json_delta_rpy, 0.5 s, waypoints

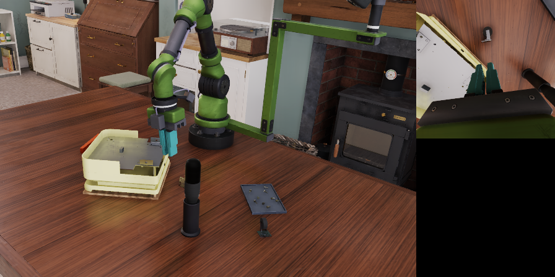R 360 150 888, -5 10 -99, -12 99 10, 10. Camera 1057 870 1362, -70 -59 -40, -66 75 5

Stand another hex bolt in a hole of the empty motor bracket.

{"arm": {"position": {"x": -79.8, "y": 90.5, "z": -22.6}, "rotation": {"roll": 3.8, "pitch": 20.3, "yaw": -24.5}}}
